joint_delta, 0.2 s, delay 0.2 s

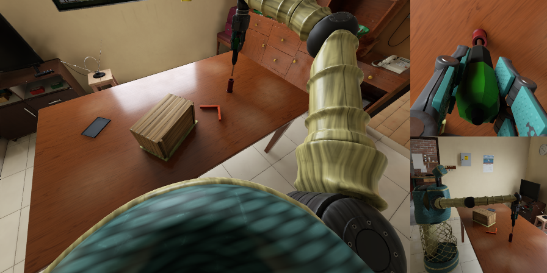R joints 108 38 70 51 -73 -92 58, 961 -466 307, 0 1 -100, -74 -67 0, 31. Torso joints 599. Base. Head -17 54. Camera 121 -22 678, 56 -17 -81, -28 -96 0

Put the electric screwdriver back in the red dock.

R496520492543501528520490 B500500500
